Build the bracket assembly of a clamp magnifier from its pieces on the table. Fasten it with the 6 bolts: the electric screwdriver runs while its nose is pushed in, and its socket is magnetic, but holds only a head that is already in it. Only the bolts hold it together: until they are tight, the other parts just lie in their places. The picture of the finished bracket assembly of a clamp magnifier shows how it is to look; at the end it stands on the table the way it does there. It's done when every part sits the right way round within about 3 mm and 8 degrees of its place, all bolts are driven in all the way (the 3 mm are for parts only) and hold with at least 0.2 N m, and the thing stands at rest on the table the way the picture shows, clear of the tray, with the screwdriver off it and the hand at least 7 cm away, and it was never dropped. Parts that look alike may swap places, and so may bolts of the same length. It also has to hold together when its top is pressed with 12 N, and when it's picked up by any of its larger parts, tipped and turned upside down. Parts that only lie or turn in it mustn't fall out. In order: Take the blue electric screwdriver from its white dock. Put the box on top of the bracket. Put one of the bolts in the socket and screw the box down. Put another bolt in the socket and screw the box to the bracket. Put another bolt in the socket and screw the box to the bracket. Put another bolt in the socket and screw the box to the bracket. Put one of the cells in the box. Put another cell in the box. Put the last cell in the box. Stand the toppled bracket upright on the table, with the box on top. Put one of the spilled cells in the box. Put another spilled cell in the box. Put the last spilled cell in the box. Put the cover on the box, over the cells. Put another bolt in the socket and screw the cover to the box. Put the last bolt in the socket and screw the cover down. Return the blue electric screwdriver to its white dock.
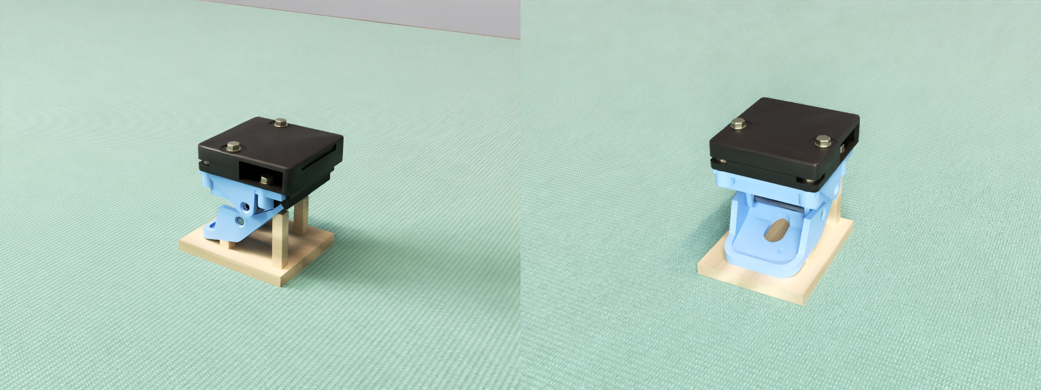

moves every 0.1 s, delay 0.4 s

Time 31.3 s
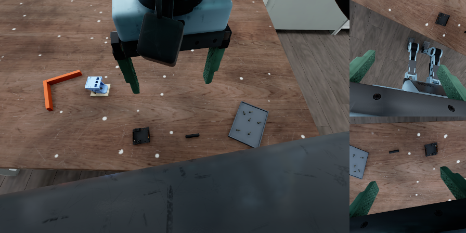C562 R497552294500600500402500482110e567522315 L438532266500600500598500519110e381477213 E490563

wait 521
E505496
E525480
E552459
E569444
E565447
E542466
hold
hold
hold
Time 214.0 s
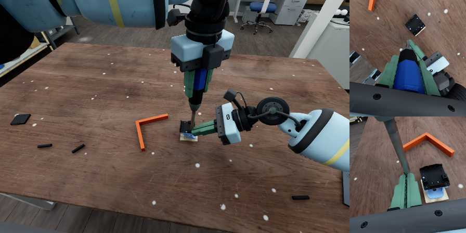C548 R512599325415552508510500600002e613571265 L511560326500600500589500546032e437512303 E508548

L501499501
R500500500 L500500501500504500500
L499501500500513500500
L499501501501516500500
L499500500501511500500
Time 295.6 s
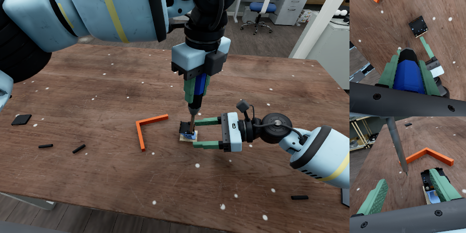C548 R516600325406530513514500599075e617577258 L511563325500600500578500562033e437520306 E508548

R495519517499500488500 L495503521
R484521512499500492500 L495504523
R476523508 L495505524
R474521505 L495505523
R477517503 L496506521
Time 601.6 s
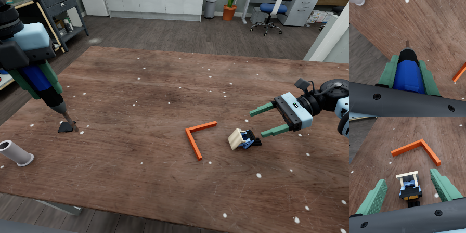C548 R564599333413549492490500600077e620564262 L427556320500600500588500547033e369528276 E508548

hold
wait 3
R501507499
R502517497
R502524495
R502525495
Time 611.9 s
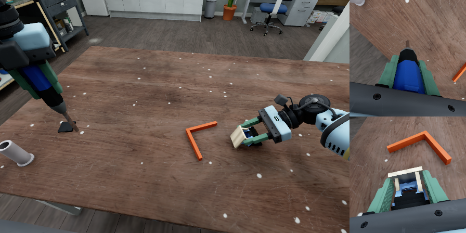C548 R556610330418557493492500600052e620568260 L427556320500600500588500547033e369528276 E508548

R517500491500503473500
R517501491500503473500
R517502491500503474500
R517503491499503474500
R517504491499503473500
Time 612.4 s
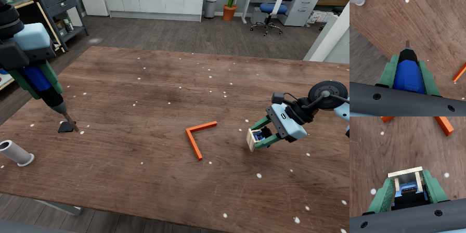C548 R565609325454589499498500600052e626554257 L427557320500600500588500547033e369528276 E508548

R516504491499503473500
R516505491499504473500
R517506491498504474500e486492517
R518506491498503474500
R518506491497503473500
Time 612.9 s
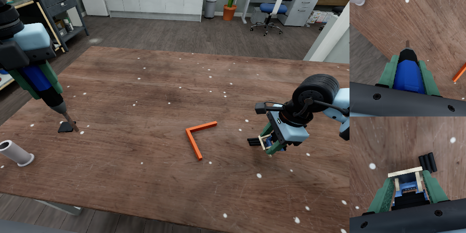C548 R575611320503600500504500600052e624548262 L427557320500600500588500547033e369528276 E508548

R517508490497503473500e479499520
R517509491497503474500e476494522
R515510493497503478500e476493521
R510511495498502485500
R505509497499501492500e488501508
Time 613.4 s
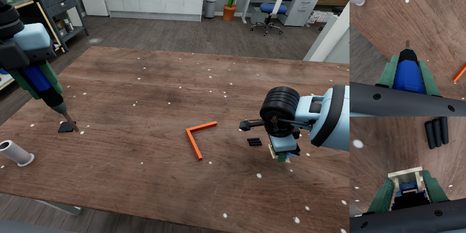C548 R584615315551586495510500599052e615546272 L427557320500600500588500547033e369528276 E508548

R502508498
R500505500
R500503500
hold
hold
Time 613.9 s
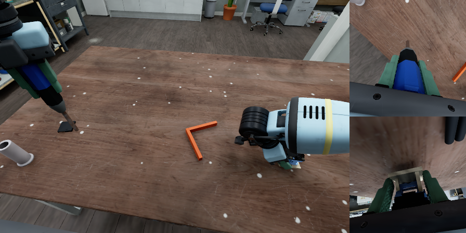C548 R589620313570571491513500599052e606545278 L427556320500600500588500547033e369527276 E508548

hold
hold
R500500500500500499500
hold
hold
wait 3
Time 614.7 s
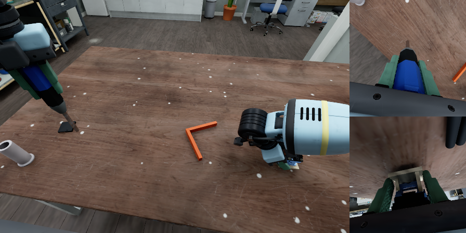C548 R589621313570571491513500599052e606545279 L427557320500600500588500547033e369528276 E508548

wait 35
R500501500
R500503500
R500504500
R500504500
R500504500
R500503499
hold
R500501499
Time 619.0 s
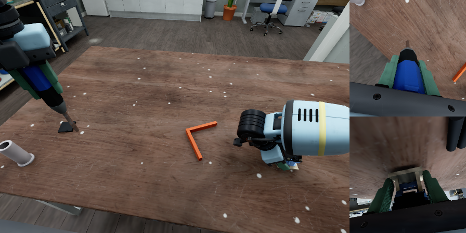C548 R589622313570571491513500599052e605546279 L427557320500600500588500547033e369528276 E508548

hold
R500501500
R500501500
R500500500
hold
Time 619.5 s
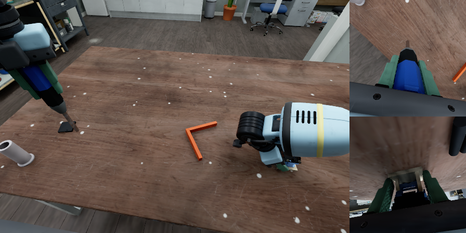C548 R589623313570571491513500599052e605547279 L427557320500600500588500547033e369528276 E508548

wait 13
R500500500500500500524
hold
hold
hold
hold
hold
hold
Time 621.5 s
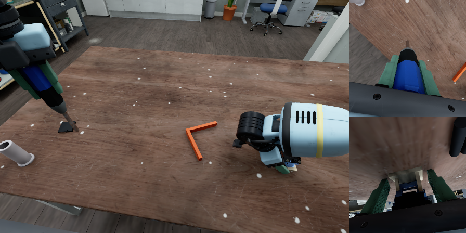C548 R589623313570571491513500599076e605547279 L427557320500600500588500547033e369528276 E508548

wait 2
R499499500
R497497500
R494493501
R492490501
R487485502e493488505
R482479502e488479508
R479473503500498501500e486472508
R479471504500496503489e489470505
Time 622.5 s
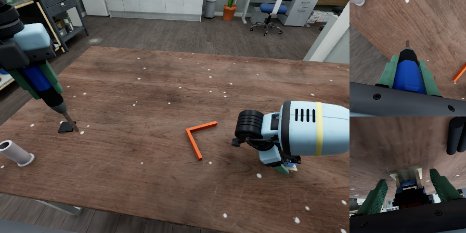C548 R587620313570571491513500599076e604546280 L427557320500600500588500547033e369528276 E508548

R482474509500487511500
R488479514499474520500
R493486517497467525500
R494495516494465526500
R494500515490465525500
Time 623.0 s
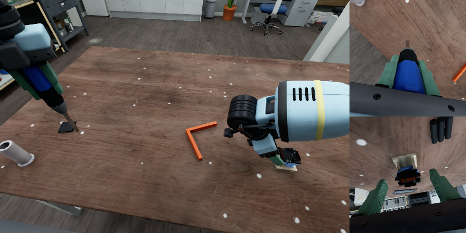C548 R576607316565576498503500600065e601532281 L427557320500600500588500547033e369528276 E508548

R494502513488465523500e522505480
R495502512487464519500
R496501511487462514500
R498502511489460509500
R499503515493457505500
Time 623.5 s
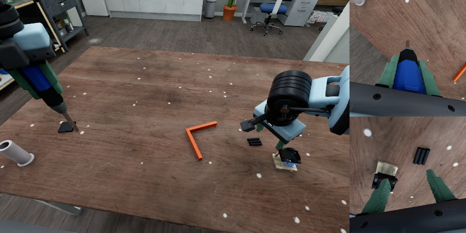C548 R572604324519597512442501581065e618531268 L427557320500600500588500547033e369528276 E508548

R500512515497457501500
R500525515499460500500
R501529512500470500500
R500521506501485500500
R500511501
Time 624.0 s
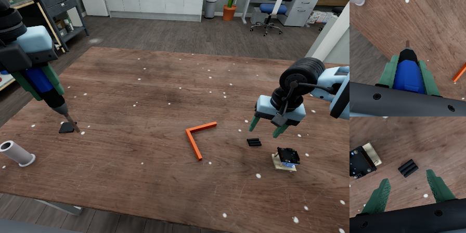C548 R571608332500600500402500519065e616536271 L427558320500600500588500547033e369528276 E508548

hold
R500501500500500500500
hold
R500500500
hold
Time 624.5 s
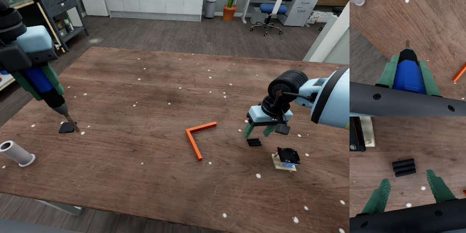C548 R571617335500600500400500491065e613542273 L427558320500600500588500547033e369528276 E508548

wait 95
R500500499
R501502497
R502505494500501500500
R503509489500502500500
R504511486500502500500
R504512489
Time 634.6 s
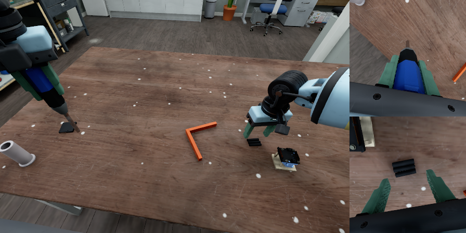C548 R571617335500600500400500491065e614542273 L427558320500600500588500547033e369528276 E508548

R502511493500501500500
R501508496
R501505498
hold
hold
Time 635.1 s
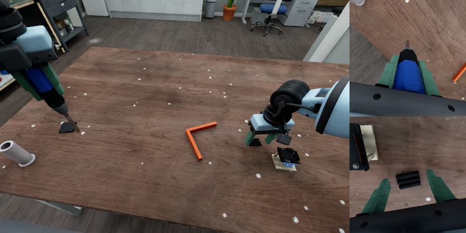C548 R573622329500600500400500493065e617544270 L427558320500600500588500547033e369528276 E508548

R500500501500500500460
R500500501500500500460
R499500500500500500460
R500500499500500500460
R500500500500500500490
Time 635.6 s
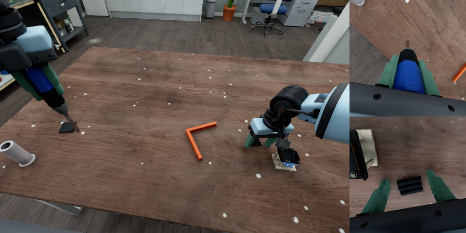C548 R573624329500600500400500494063e617545270 L427558320500600500588500547033e369528276 E508548

R500500500500500500490
R500500500500500500490
hold
hold
hold
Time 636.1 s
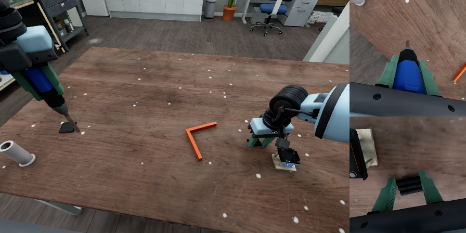C548 R573624329500600500400500494042e617545270 L427558320500600500588500547033e369528276 E508548

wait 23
R500497500
R500492499
R501484498500504500500
R502474497500512500500
R504466496500523500500
R507464493500536500500e509481490
R509468492499545500500
R510478491499548500500
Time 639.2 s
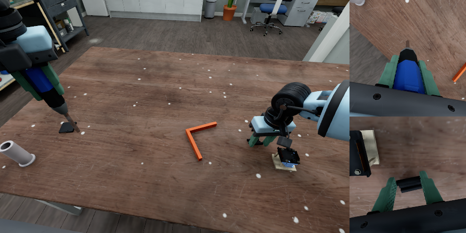C548 R573619328500600500400500499042e618542269 L427558320500600500588500547033e369528276 E508548

R509488491500547500500
R509495492500547500500e507495491
R508499492500548500500
R508500492500548500500
R509500491500547500500
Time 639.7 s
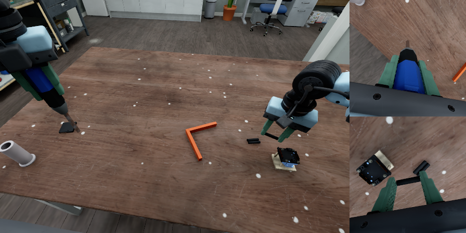C548 R578604324500600500426500567042e623535263 L427558320500600500588500547033e369528276 E508548

R510500491500548500500e507497490
R509501491500548500500
R508501492500548500500
R508500492500547500500
R508499492500548501500e506498490
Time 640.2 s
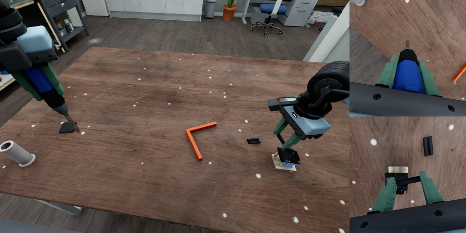C548 R582603320500600500507500600042e627534258 L427558320500600500588500547033e369528276 E508548

R508498491499548502500
R507496492497547505500
R506498492497545508500
R505502493499541510500
R503508495500531509500e509504484
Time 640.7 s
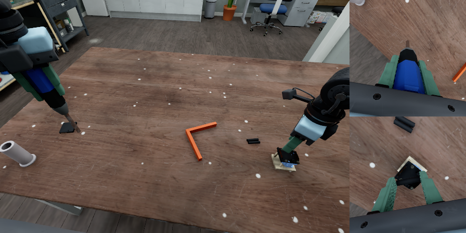C548 R587604316499600500583501556042e631535253 L427559321500600500588500547033e369528276 E508548

R501511498500516505500
R500509499
hold
R500503500
R500501500
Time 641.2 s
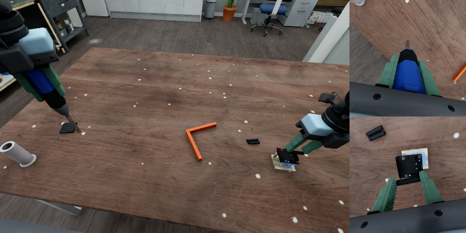C548 R589604312485599502598516488042e635535244 L427557320500600500588500547033e369528276 E508548

hold
hold
hold
hold
hold
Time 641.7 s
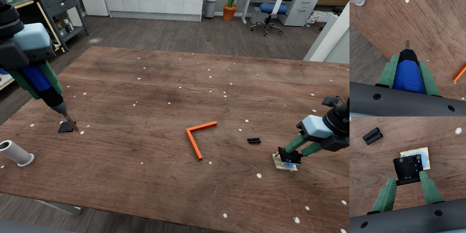C548 R589605311484599502598516487042e635536244 L427557320500600500588500547033e369528276 E508548

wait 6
R500501500
R500503501
R500504501
R500505501
R500505501500501499500
R500504500
R500503499
R501503500
R501502500
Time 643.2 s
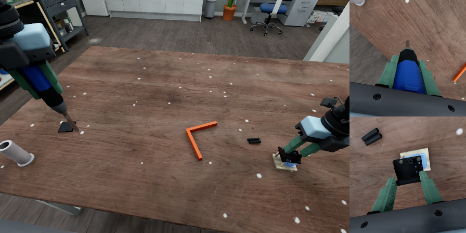C548 R589607312484599502598516487042e635536245 L427557320500600500588500547033e369528276 E508548

R500502500
R501501500
R501500500499500499500
R501500500499500497500
R501501500499500495500
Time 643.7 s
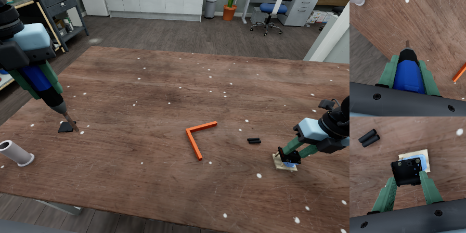C548 R589609312485599502598515486042e635537245 L427557320500600500588500547033e369528276 E508548

R500501500499499494500
R500501500499500494500
R500501500500500494500
R500501500500500495500
R499501500499500496500
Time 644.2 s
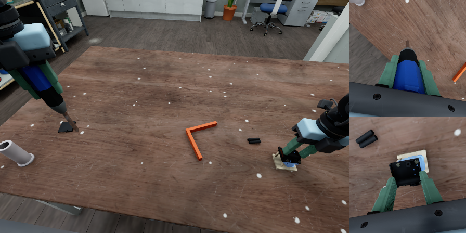C548 R590609312490600501599510486042e633536248 L427557320500600500588500547033e369528276 E508548

R499502500499500497500
hold
hold
hold
hold
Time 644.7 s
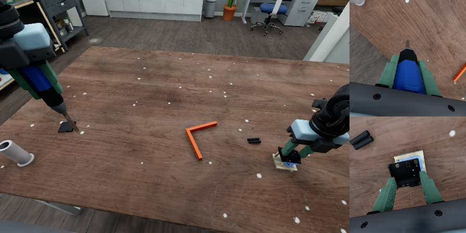C548 R590610312500600500599500486042e632535251 L427557320500600500588500547033e369528276 E508548

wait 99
R500501499
hold
hold
hold
hold
hold
hold
hold
hold
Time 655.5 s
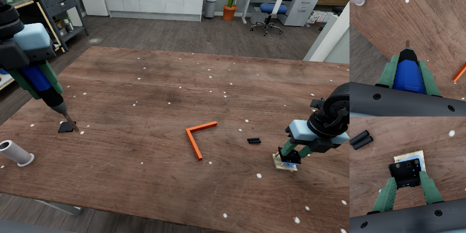C548 R589610312501600500599499486042e632535251 L427557320500600500588500547033e369528276 E508548

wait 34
R500501499
R500500499
hold
R500499499
hold
hold
hold
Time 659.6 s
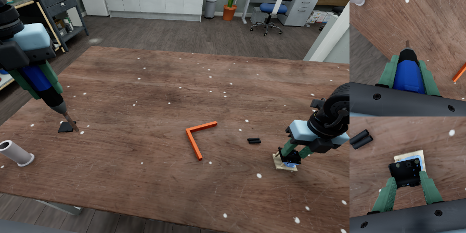C548 R589610312500600500599499486042e632535251 L427557320500600500588500547033e369528276 E508548

R500501501
R500502501
R500502500
hold
hold
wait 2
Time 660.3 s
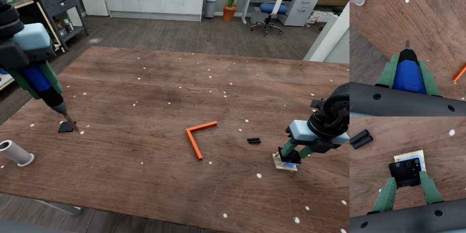C548 R589610312501600500599499486042e632535251 L427557320500600500588500547033e369528276 E508548

hold
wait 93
R500500500500500502500
R500499500501500504500
R500497500501500505500
R500497500501500505500
